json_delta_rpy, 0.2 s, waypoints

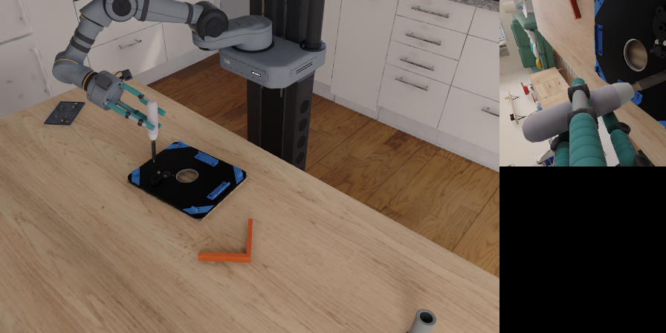R 533 54 946, -31 87 -38, 61 -13 -78, 45. Base. Camera 1132 963 1651, -57 -52 -64, -67 74 0

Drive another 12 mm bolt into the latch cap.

{"arm": {"position": {"x": 0.0, "y": 26.6, "z": 0.5}, "rotation": {"roll": 3.8, "pitch": 3.2, "yaw": -0.3}, "grip": 0.24}}
